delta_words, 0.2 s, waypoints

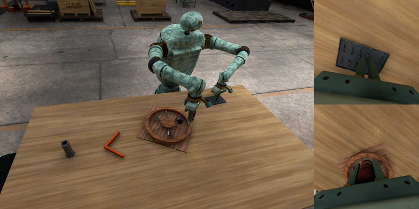R 236 674 666, 9 99 -5, -50 0 -87, 35. L 523 844 1046, 0 100 0, -90 0 -44, 10. Base. Camera 1631, 4 66 75, 100 -6 0

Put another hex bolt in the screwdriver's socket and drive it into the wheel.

R right 1 close 10 L down 1 away 1
